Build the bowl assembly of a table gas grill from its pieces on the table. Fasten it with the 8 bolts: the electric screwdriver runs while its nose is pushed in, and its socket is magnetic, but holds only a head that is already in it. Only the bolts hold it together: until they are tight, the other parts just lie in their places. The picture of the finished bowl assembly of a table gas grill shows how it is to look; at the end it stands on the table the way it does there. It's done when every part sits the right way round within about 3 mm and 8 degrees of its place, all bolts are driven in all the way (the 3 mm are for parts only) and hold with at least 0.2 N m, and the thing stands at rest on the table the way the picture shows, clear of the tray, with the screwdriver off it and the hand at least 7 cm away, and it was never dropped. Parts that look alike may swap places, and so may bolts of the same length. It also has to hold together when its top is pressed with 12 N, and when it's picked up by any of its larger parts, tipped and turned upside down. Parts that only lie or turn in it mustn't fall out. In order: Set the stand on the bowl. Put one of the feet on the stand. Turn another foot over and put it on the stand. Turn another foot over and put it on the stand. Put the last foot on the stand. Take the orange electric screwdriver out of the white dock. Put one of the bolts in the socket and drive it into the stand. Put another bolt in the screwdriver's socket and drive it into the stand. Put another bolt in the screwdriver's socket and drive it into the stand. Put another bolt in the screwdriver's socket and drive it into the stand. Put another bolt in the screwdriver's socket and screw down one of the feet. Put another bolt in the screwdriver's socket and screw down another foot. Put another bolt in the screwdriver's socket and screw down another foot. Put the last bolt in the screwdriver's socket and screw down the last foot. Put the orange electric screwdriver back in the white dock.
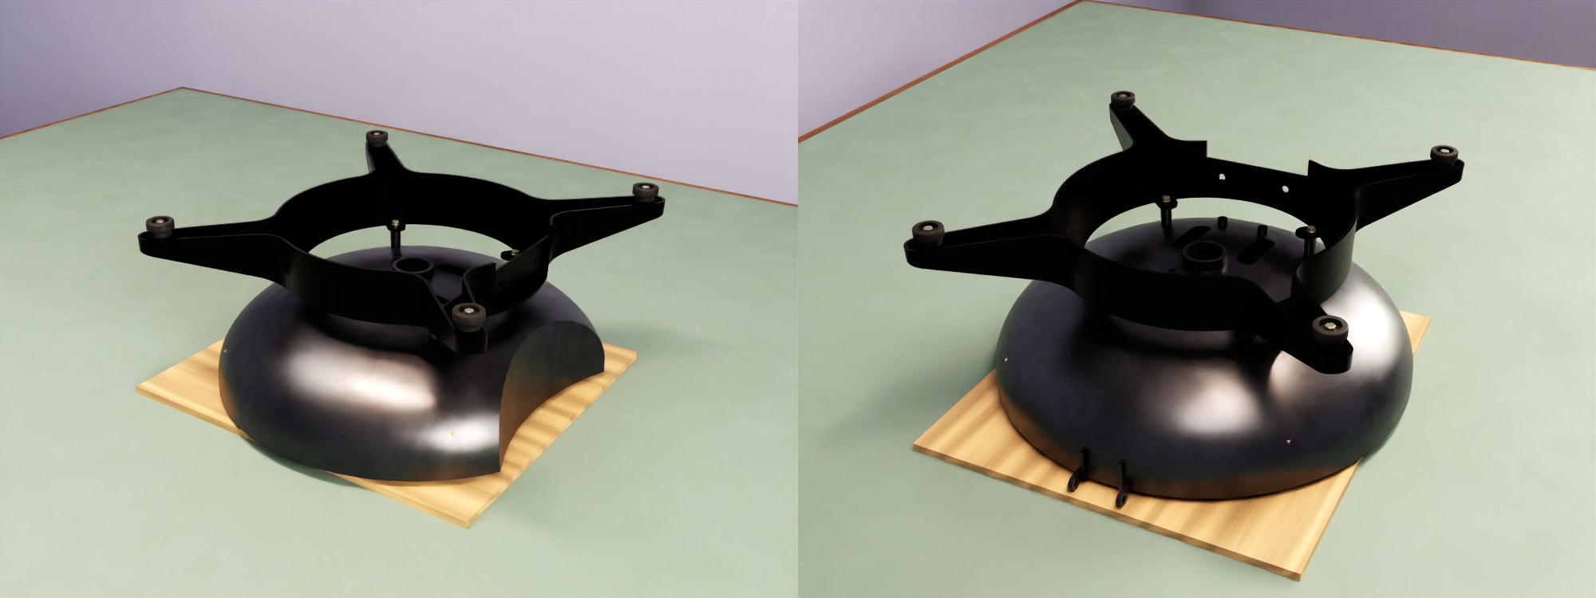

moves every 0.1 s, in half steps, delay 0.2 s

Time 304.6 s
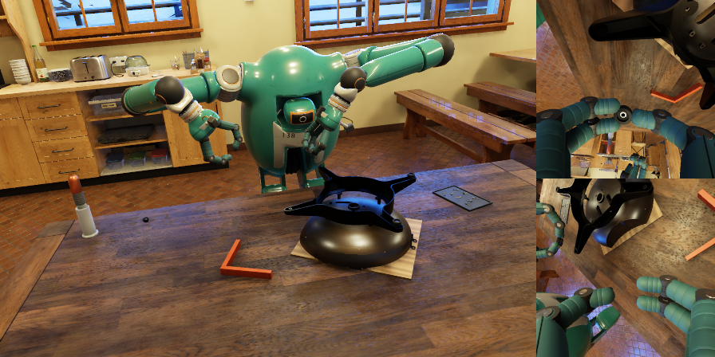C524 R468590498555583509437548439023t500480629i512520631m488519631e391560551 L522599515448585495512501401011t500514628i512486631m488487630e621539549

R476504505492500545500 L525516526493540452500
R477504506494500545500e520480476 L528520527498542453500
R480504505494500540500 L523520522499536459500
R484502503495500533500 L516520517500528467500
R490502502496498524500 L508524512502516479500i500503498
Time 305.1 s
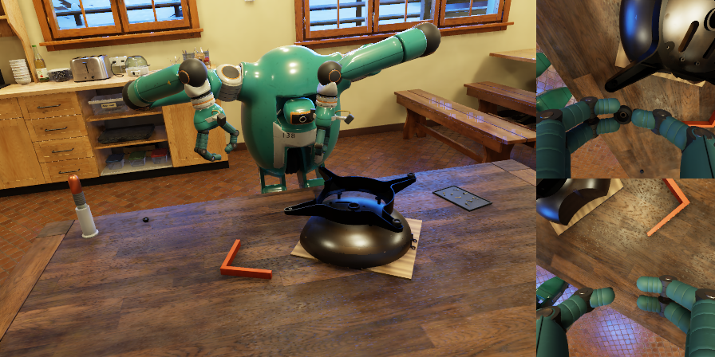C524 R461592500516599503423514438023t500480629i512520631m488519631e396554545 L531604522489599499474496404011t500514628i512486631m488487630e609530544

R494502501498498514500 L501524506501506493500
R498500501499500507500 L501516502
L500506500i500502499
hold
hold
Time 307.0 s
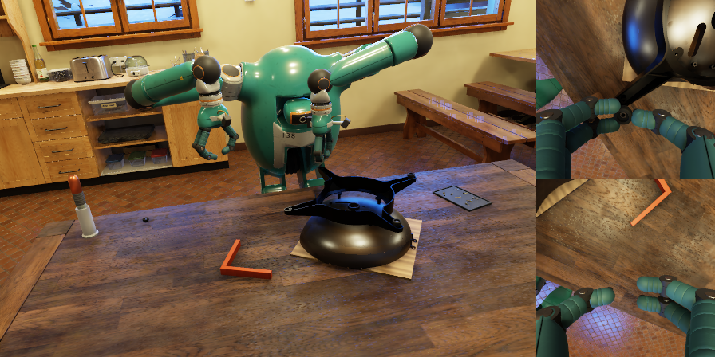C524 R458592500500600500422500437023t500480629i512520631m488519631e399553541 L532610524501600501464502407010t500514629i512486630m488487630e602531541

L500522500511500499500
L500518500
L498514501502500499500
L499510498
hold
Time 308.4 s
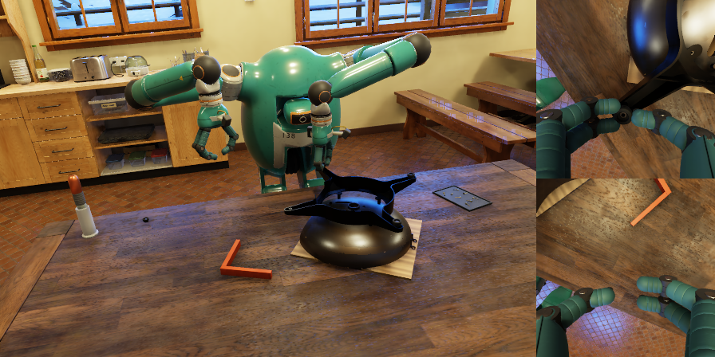C524 R458592500500600500422500437023t500480629i512520631m488519631e399553541 L532616525501600509464509407010t500514629i512486630m488487630e601536539

hold
Lt500498499i500501500
Lt500499500m500501500
Lt500501500i500499500m500499500
Lt500503500i500498500m500497500
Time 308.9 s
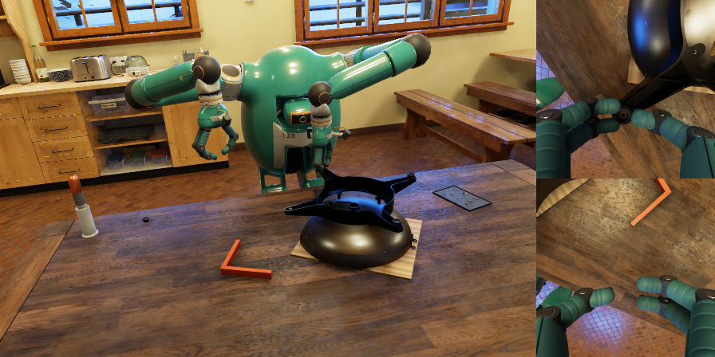C524 R458592500500600500422500437023t500480629i512520631m488519631e399553541 L532617525501600509464509407011t500514629i512486630m488487630e600537539

Li500497500
hold
Lt500501500m500498500
hold
hold
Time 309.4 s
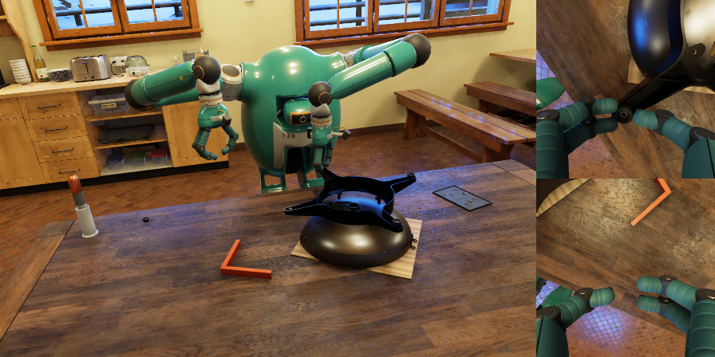C524 R458592500500600500422500437023t500480629i512520631m488519631e399553541 L532617525501600509464509407016t500517629i512483630m488484630e600537539

Lt500501501
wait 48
R498500501 Lt500503500i500497500m500497500
R491506504500504500500
R477514508500508500500 Lt500503500i500497500m500497500
R460524514500512500500
R449532519500516500500 L500498500
R440536523500520500500 L500484500
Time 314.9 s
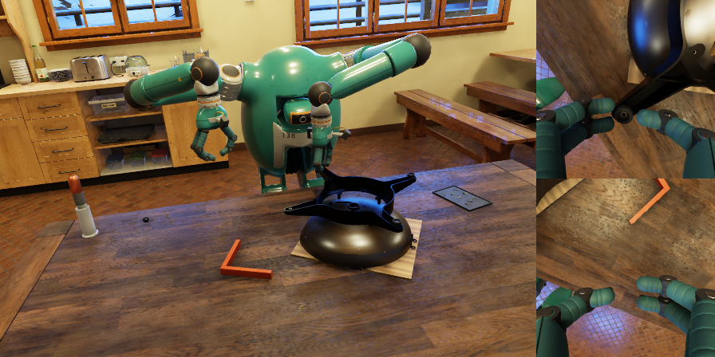C524 R456593501500600500421500439023t500480629i512520631m488519631e397553544 L532617525501600509464509407023t500521629i512480631m488480631e600537539

R436538523500520500500t500499500m500501500 L500466500
R436538523500520500500 L516450501
R434536524500520500500 L538442500498500501500e536462525
R437534525500520500500 L564452499
R438536524500520500500t500499500i500501500 L583470499497500499500
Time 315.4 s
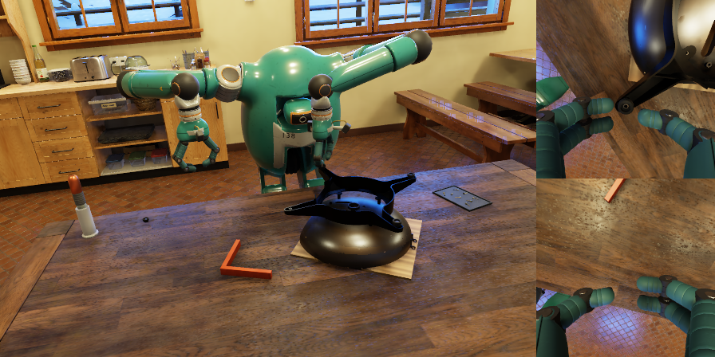C524 R440603506500600500411500454023t500479629i512520631m488520631e387547559 L534610525501600509464509407025t500522629i512479631m488480631e602533541

R438536522500520500500 L594480498
R438538522500520500500 L597486499498500501500
R435538521500522500500 L594484498498500501500
R436536523500520500500 L591482498497500499500e563492559
R434536524500520500500 L591482498497500499500
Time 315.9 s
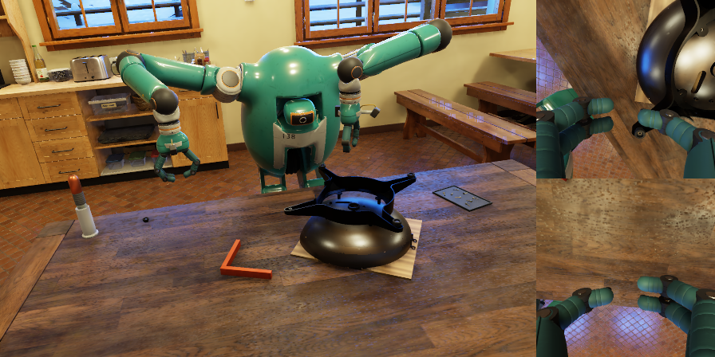C524 R423613513500600500404500472025t500478629i512520631m488520631e385534574 L555602525500600506464506407025t500522629i512479631m488480631e621529552

R431536523500520500500 L593482497496500500500
R436546527503520501500 L591494502
R435534521499520503500t500499500i500501499m500501499 L590480498497500499500
R436536523498520501500m500501499 L590480500497500499500
R436538523500520500500i500501500m500501500 L588482499496500500500
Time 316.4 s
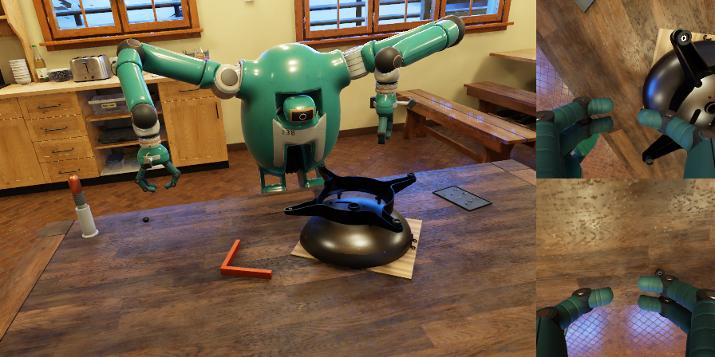C524 R405623519500600501400501491025t500478629i512521631m488520631e386526580 L580597524500600504464503407025t500522629i512479631m488480631e637528569

R446534521500518500500 L579484499
R457528516500514500500 L565488498497500499500
R469518510500510500500 L546492499
R479512507500506500500 L530494499
R491506504 L515496500
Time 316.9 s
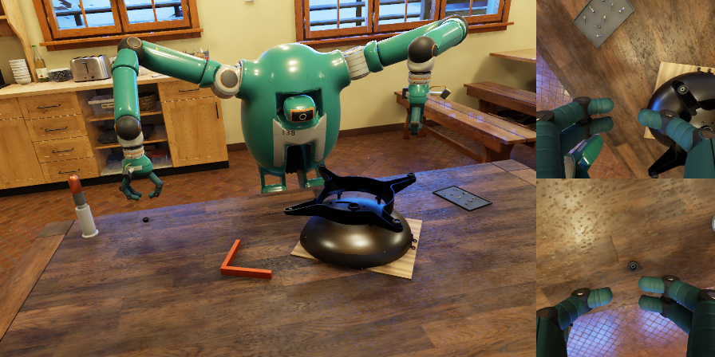C524 R390632524501600500400501508027t500477629i512522631m488521630e386525581 L602593524499600501464501407025t500522629i512479631m488480631e646529584

R496502502
hold
L499500498
hold
hold
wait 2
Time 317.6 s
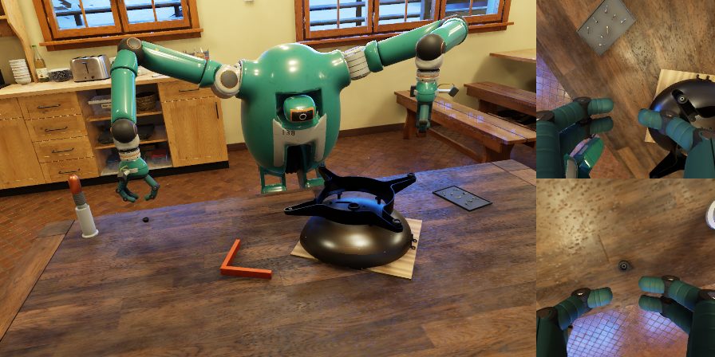C524 R387634525501600500401501510027t500477629i512522631m488521631e386526581 L606592524500600501464500407025t500522629i512479631m488480631e647529586

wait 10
R500502500
R499510498499502503500
R501520497
R504534494502500504500
R503544492502500504500
R503550492500500504500
R501548493500500504500
